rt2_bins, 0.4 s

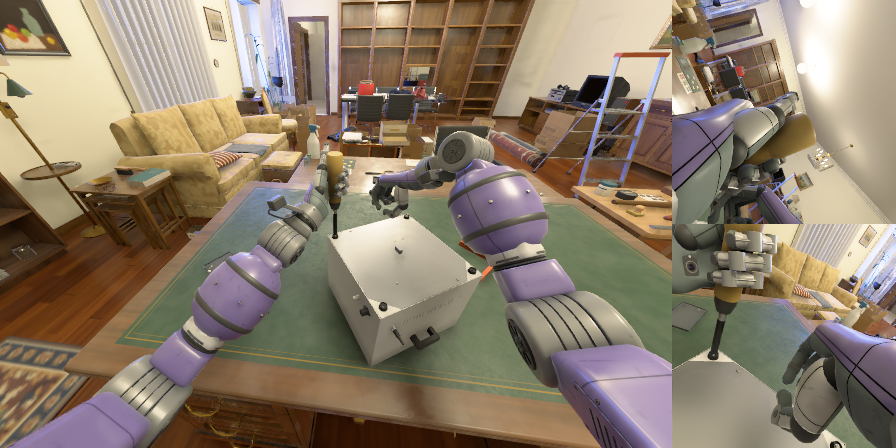R 656 -46 249, -1 21 -98, 74 66 14, 1, tips 17 35 106, 18 59 108, 7 43 74, -10 40 66. L 634 20 373, 31 -87 38, -94 -35 -4, 0, tips 66 -95 79, 21 -31 78, 5 -27 63, -11 -27 54. Base. Head 7 36. Camera 178 11 556, 80 10 -59, 12 -99 0

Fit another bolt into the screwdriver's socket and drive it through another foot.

0 128 128 128 128 128 128 252 128 128 128 128 128 128 128 128 128 128 128 128 128 127 125 128 128 128 255 128 128 128 128 128 128 128 128 128 128 128 128 128 128 128 128 128
